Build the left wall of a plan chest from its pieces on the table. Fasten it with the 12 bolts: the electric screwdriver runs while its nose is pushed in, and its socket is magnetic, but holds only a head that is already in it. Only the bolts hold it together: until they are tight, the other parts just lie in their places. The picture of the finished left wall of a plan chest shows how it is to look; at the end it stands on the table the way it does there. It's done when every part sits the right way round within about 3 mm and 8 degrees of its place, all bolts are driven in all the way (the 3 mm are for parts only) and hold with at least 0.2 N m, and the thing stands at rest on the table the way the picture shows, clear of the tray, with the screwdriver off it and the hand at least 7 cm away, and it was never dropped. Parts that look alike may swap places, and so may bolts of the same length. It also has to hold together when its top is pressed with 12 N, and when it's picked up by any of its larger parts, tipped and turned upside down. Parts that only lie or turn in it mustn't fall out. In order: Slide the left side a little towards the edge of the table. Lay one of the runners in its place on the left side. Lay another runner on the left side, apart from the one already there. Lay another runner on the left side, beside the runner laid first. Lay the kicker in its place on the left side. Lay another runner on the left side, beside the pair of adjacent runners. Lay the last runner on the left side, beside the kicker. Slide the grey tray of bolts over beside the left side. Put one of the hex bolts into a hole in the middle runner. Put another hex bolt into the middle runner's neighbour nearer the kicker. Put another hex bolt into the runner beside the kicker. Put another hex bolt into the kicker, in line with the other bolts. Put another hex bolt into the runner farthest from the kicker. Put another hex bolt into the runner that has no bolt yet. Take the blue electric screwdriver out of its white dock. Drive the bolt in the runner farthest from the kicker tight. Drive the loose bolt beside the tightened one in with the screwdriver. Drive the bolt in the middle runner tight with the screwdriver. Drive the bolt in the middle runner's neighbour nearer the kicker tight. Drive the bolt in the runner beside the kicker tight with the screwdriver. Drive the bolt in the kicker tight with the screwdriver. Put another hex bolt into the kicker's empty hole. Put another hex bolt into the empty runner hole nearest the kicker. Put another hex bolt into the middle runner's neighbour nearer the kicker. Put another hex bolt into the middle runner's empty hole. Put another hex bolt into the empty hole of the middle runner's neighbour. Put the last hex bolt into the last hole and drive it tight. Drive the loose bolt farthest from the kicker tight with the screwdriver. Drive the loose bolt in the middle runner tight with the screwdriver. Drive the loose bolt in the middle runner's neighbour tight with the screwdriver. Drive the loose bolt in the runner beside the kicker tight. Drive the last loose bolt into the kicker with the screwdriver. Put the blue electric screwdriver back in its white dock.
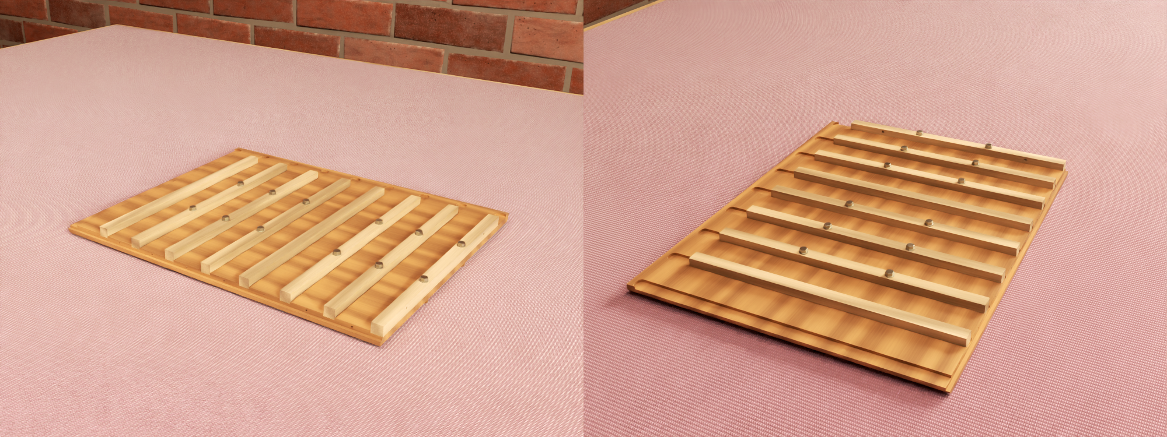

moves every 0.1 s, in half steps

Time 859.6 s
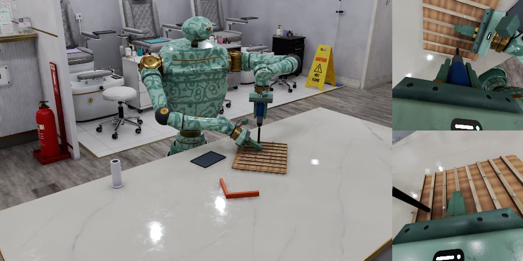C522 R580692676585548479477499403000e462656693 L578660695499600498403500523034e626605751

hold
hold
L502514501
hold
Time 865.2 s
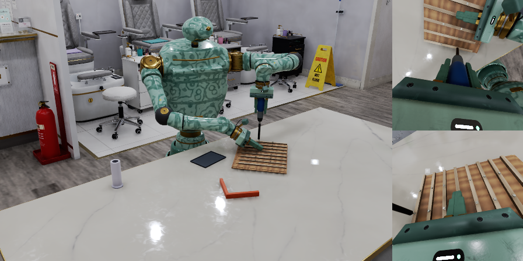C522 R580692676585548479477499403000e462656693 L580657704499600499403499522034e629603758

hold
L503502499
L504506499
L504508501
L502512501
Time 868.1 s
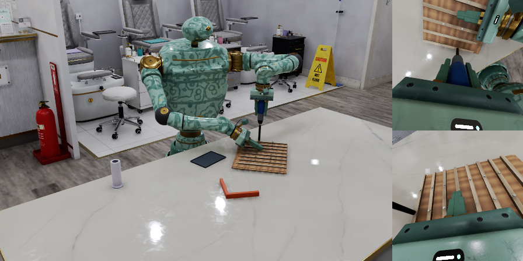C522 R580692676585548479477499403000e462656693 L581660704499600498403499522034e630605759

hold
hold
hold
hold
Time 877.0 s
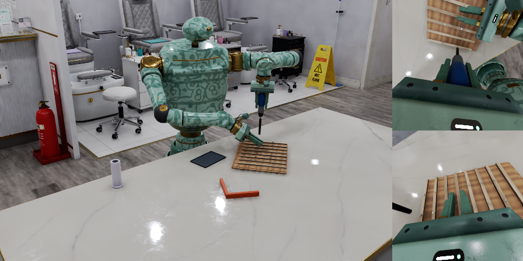C522 R578685675584550479477499403014e460651689 L581651704498600499403499522034e629599759

R433460492503500503500
R417456491502500507500e425460466 L497496501
R409456490502500513500
R405460489505500518500
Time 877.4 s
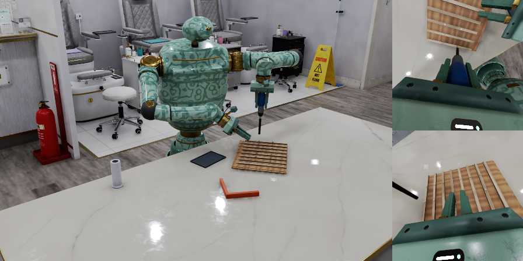C522 R561675673581554479476499403013e445643682 L581650704498600499403499522034e629599759

R402468486506498521500
R400470485505498523500
R397468487505500523500
R395466488505500523500e427428494
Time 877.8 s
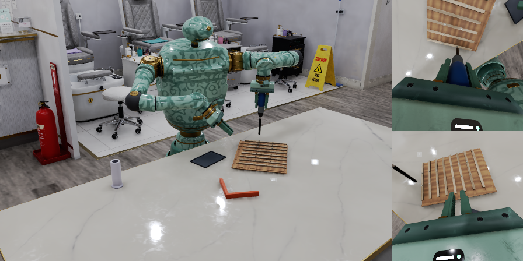C522 R540668670572567482476499403013e428630678 L581651704498600499403499522034e629599759

R397466488507498523500
R397466487507498525500
R397466487507500525500
R399466487505500525500
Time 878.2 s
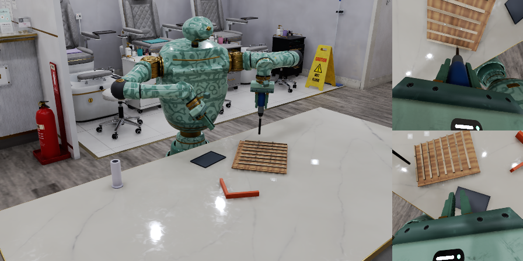C522 R517661667559579485476499403013e413617680 L581651704498600499403499522034e629599759

R404466486505500523500
R404466485507500523500
R404464485507498525500
R402464484505498525500
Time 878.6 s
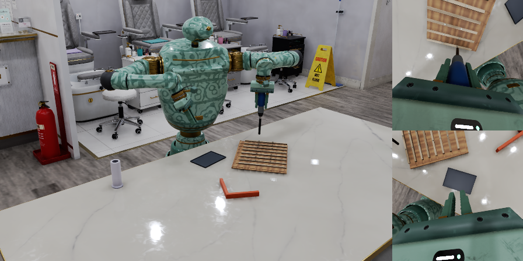C522 R496653664545589489477499403013e401607685 L581651704498600499403499522034e629599759

R400464485505500523500
R397464487507500523500
R399464487507500525500
R401464490505500525500 L494492498
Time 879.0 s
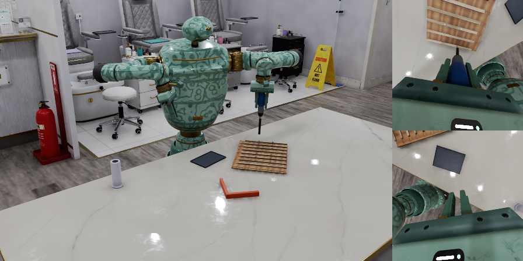C522 R475645661530595493477500403013e392601692 L580651704498600499403499522034e629599759

R401462490505500525500 L482482492500502500500
R399460489507500525500 L464466482
R400460485507500525500 L448452471500504500500
R406464485505500523500 L438444464500506500500
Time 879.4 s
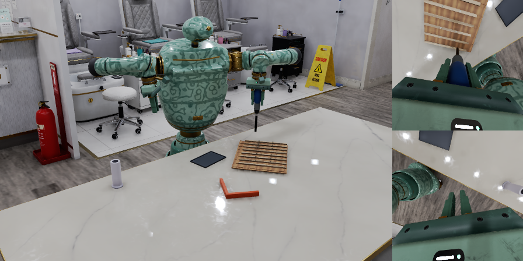C522 R453637658513599497477500403013e386596698 L573644700499600499403499524034e625594752

R419470491504500520500 L430444461498506499500
R439476495503500516500 L426446462498506499500
R459482498503500511500 L427442460500506500500
R475488499 L429440459500506500500
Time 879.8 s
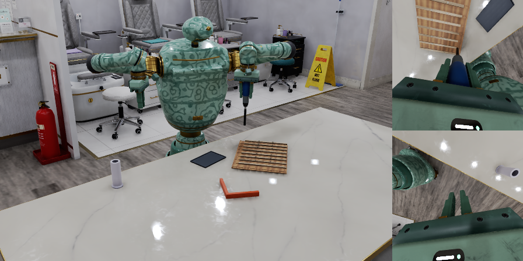C522 R440632657502600499477500403013e384593701 L558632691499600499404499529034e613584738

R488494498501500504500 L429440459497506501500
L428442461497508501500
L428440461
L428438463500506500500
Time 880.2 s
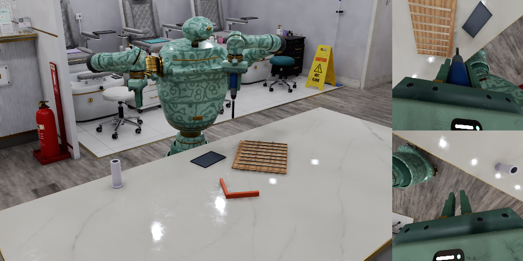C522 R438631656500600500477500403013e384592701 L542620682499600499406499533034e597575729

L428440463498506499500
L428442463497506501500
L432444464497506501500e414484475
Re499494504 L437450468498506499500e418510468
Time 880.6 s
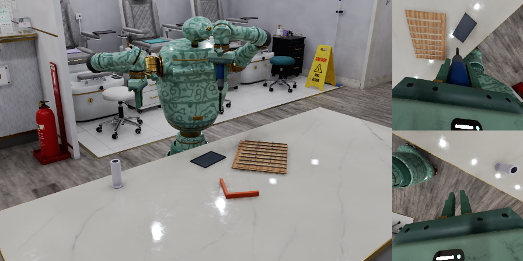C522 R438631656500600500477500403013e384592701 L526607674499600499407499537034e578569723

L448462471498504499500e427534460
L462472475497502501500
L476484482497502501500e460514487
L487488489497502501500
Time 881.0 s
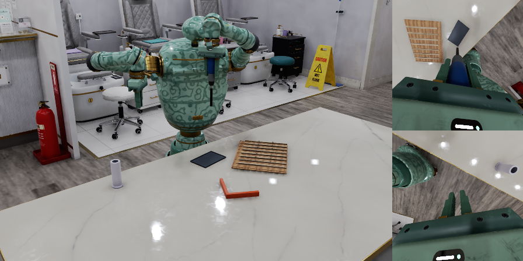C522 R438631656500600500477500403013e384591702 L517601668499600498408499540034e564573717

hold
hold
hold
hold
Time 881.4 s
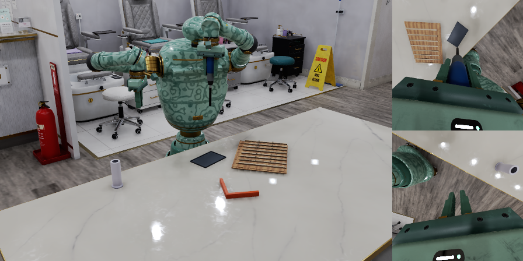C522 R438631656500600500477500403013e384591702 L516600668498600498408499540034e563573717

hold
B500498500
B502493500
B505486500
B508477500
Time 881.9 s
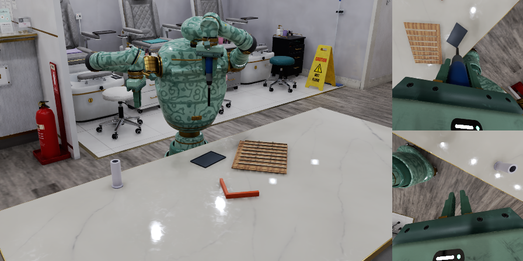C522 R436631655500600500477500403013e381591700 L514600666498600498408499540034e560574715

B511469500
B513462500
B515456501
B517449501
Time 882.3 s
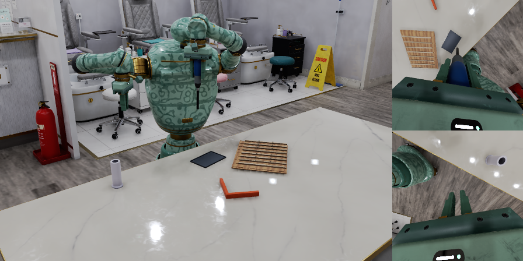C522 R422631645500600500477500403013e367591690 L500600656498600498408499540034e547574706

B518444500
B520440500
B521437500
B522435501
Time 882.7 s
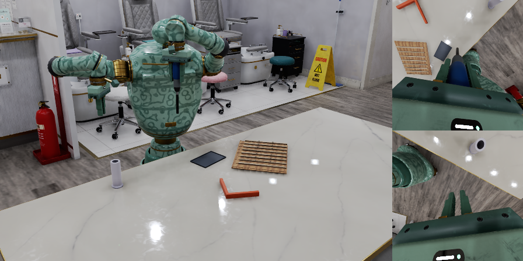C522 R399631629500600500477500403013e345591674 L478600640498600498408499540034e524574690

B523434501
B522434500
B522435500
B521437500
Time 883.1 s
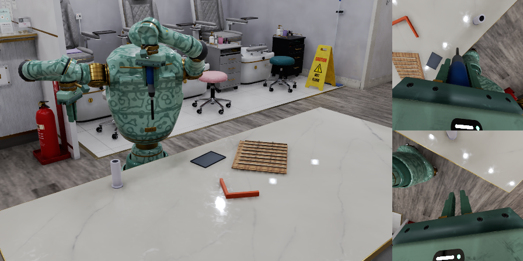C522 R374631611500600500478500403013e320591657 L453600623498600498408499540034e499574673

B520441500
B519445501
B517450501
B514456500
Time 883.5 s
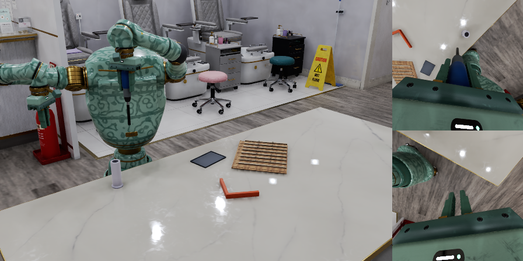C522 R354631596501600500478500403013e299591642 L432600608498600498408499540034e478574658

B512463500
B510470500
B508478500
B505486500
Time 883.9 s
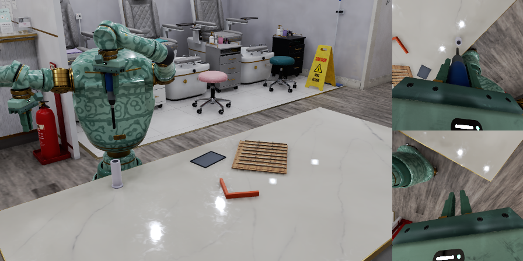C522 R342631588501600500478500403013e288591634 L420600600498600498408499540034e467574650

hold
hold
hold
hold
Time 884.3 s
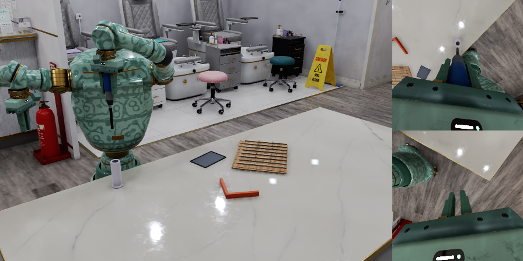C522 R341631588500600500478500403013e286591633 L419600599498600498408499540034e466573649

hold
hold
hold
hold
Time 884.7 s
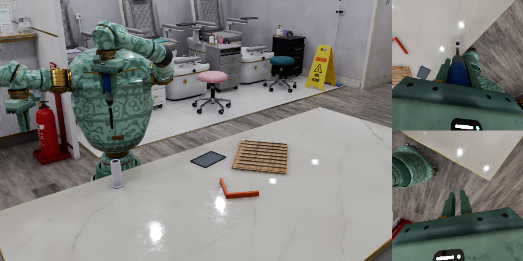C522 R341631587500600500478500403013e286591633 L419600599498600498408499540034e466574649

hold
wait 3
L499502502
L499520502
L499542502
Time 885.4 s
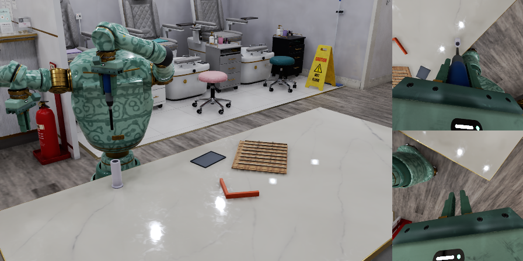C522 R341631588500600500478500403013e286591633 L419602599498600498408499540034e467575648

L497566501
L497580501502502501500
L499576504
L499562504e515550486
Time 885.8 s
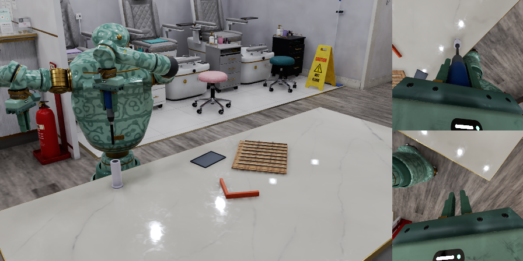C522 R341631587500600500478500403013e286591633 L419619599498600498409499541034e472586645

L499542504
L499524502501502498500
hold
L499500502500500500500
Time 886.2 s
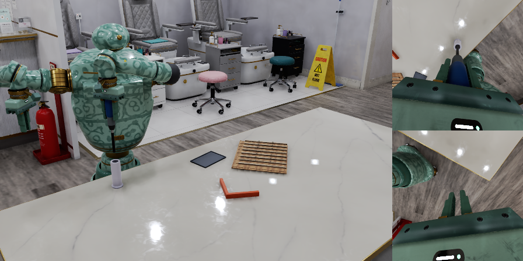C522 R341631587500600500478500403013e286591633 L419625599499600499409499541034e473591644

hold
hold
hold
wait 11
L501504504
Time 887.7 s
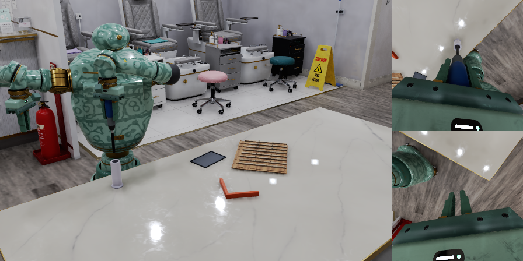C522 R341631587500600500478500403013e286591633 L419626599498600499409499541034e473591644

L500516506
L500526508
L498530508
L500530506
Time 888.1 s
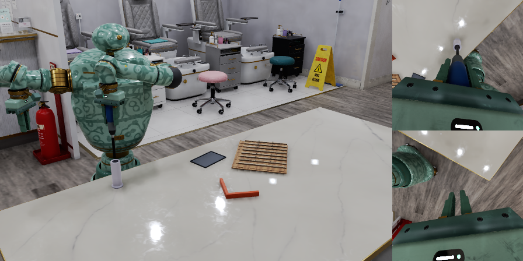C522 R341631587500600500478500403013e286591633 L418632601498600499409499541034e475595643

L501530503
L502532501
L502536501
L501540503e505540497
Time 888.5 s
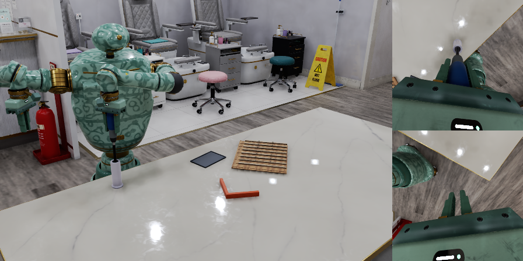C522 R341631587500600500478500403013e286591633 L419640600498600499409499541034e477601643

L501546503
L499552502
L499556502
L499554502
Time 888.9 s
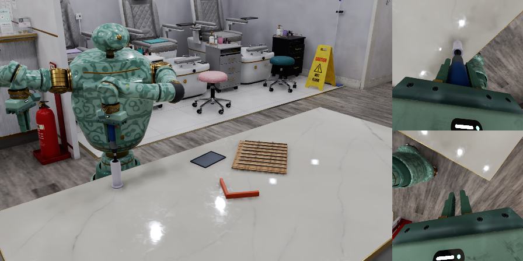C522 R341631587500600500478500403013e286591633 L419652601498600499409499541034e477610642

L499548504
L499540504
L499534504
L501522503
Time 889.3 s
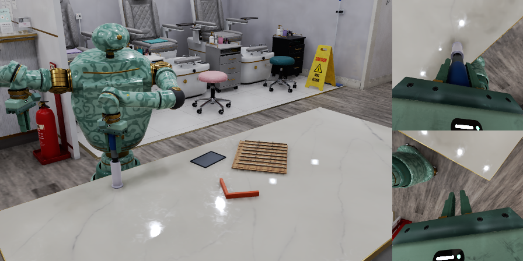C522 R341631587500600500478500403013e286591633 L419661601498600499409499541034e478617643

L501510503
hold
L499502502
hold
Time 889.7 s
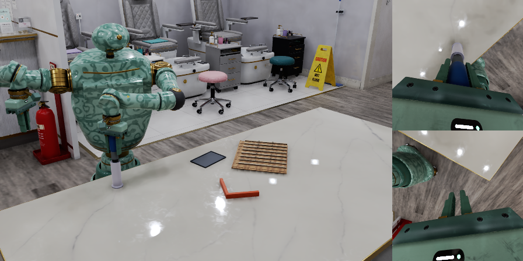C522 R341631587500600500478500403013e286591633 L419663601498600498409499541034e478619643

hold
L501498504
hold
hold
hold
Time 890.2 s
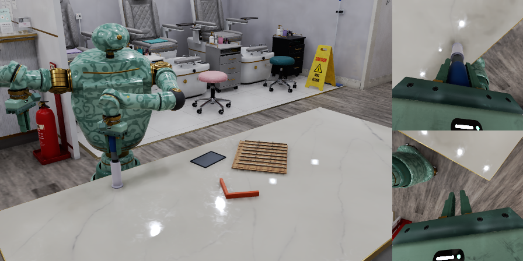C522 R341631587500600500478500403013e286591633 L419663601498600498409499541034e478619643

L501500504500500500515
L501500504500500500510
hold
hold
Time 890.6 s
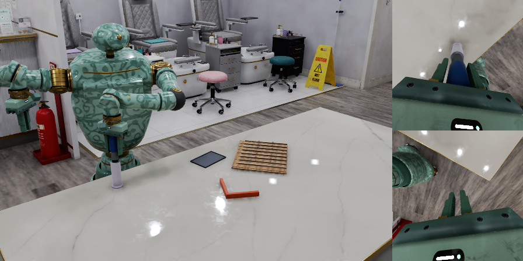C522 R341631588500600500478500403013e286591633 L419663601498600498409499541044e478619643

L500498500503500499512
hold
L499498502500500500503
L499492502
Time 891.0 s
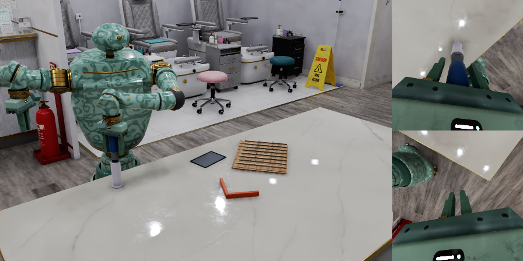C522 R341631587500600500478500403013e286591633 L419663601498600499409499541058e478619643

L500482500
L501466498
L501450498e497470497
L500436500
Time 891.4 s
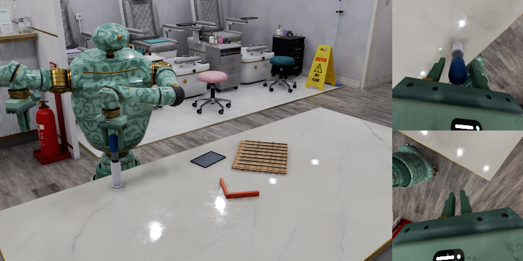C522 R341631587500600500478500403013e286591633 L419654601498600499409499541058e478614643

L500424500
L500414500
L499410502
L499424502
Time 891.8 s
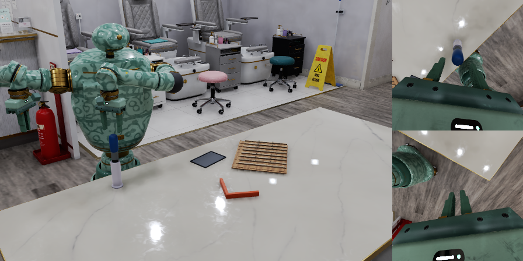C522 R341631587500600500478500403013e286591633 L419636600498600498409499541058e476600643

L499448502e492466504
L501466503
L499476502
L500484500
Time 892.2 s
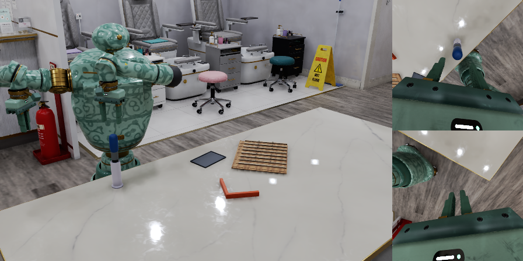C522 R341631587500600500478500403013e286591633 L419629601498600499409499541058e475594643

hold
hold
hold
hold
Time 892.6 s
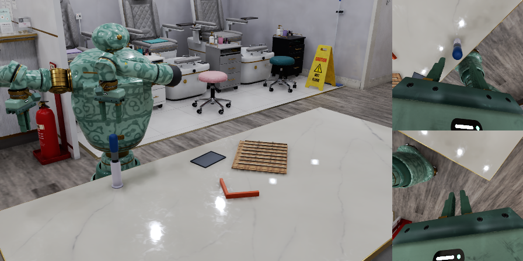C522 R341631587500600500478500403013e286591633 L419629600498600499409499541058e475593643

hold
hold
hold
hold
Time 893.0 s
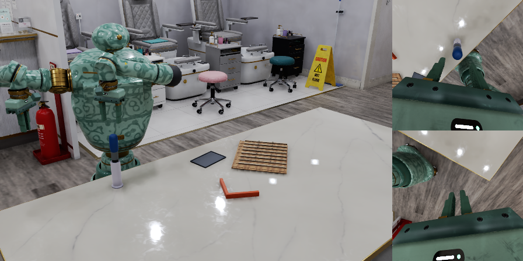C522 R341631587500600500478500403013e286591633 L419629600498600499409499541058e475593643

done
